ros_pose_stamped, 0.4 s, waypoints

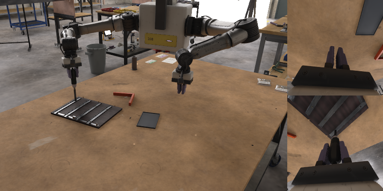R 509 -371 170, 7 7 -99, 77 -64 1, 27. L 460 235 163, -2 2 -100, -4 -100 -1, 10. Base. Camera 1660 472 705, -85 -31 -43, -35 94 2
right_pose: {position: {x: 0.5085, y: -0.3714, z: 0.1702}, orientation: {x: -0.905, y: -0.423, z: -0.048, w: 0.017}}
right_gripper: {position: 0.0270}
left_pose: {position: {x: 0.4603, y: 0.2350, z: 0.1631}, orientation: {x: -1.000, y: 0.022, z: 0.013, w: 0.007}}
left_gripper: {position: 0.0096}
base: {forward: 0.0000, left: 0.0000, turn_left: 0.000}

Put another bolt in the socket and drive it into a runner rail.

right_pose: {position: {x: 0.4875, y: -0.4007, z: 0.1702}, orientation: {x: -0.892, y: -0.418, z: -0.156, w: 0.069}}
right_gripper: {position: 0.0000}
left_pose: {position: {x: 0.4979, y: 0.1636, z: 0.1331}, orientation: {x: -0.998, y: 0.050, z: 0.026, w: 0.006}}
left_gripper: {position: 0.0099}
base: {forward: 0.0002, left: 0.0000, turn_left: -0.001}
